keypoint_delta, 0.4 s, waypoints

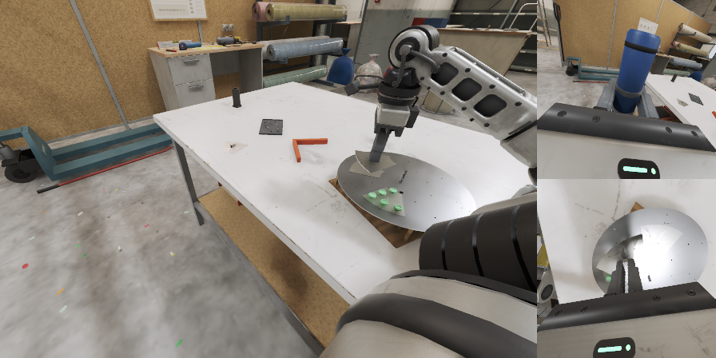R 244 255 415, 0 100 0, 38 0 92, 7. L -464 126 134, -34 1 94, 94 -1 34, 34. Base. Head -40 38. Camera 393, 0 62 79, 100 0 0

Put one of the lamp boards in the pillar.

R496533504502499506498499495 L500499500469501488532500512 B500500500
